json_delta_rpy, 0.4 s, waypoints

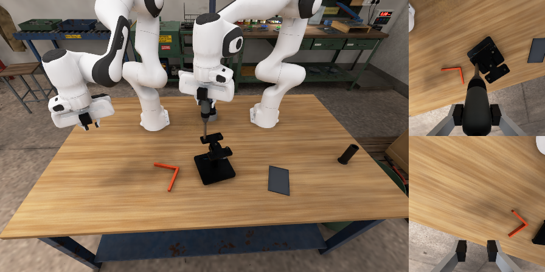R 399 -521 280, 0 -1 -100, -42 91 -1, 28. L 395 -61 375, 0 0 -100, 38 93 0, 36. Camera 991 -105 770, -72 5 -69, 6 100 1

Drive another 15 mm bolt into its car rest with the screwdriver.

{"right": {"position": {"x": 0.1, "y": 0.2, "z": 0.0}, "rotation": {"roll": 0.0, "pitch": -0.1, "yaw": 0.0}}, "left": {"position": {"x": 0.0, "y": 0.2, "z": -0.9}, "rotation": {"roll": 0.2, "pitch": -0.1, "yaw": 0.0}, "grip": 0.00}}
